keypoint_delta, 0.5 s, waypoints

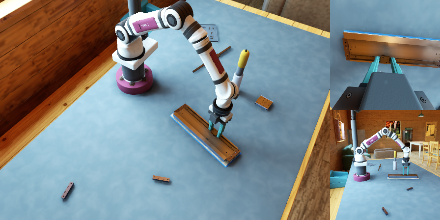R 201 912 590, -1 100 0, -65 0 76, 34. Camera 946, 0 80 61, 100 0 0

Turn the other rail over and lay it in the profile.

R500447559495504507459495480
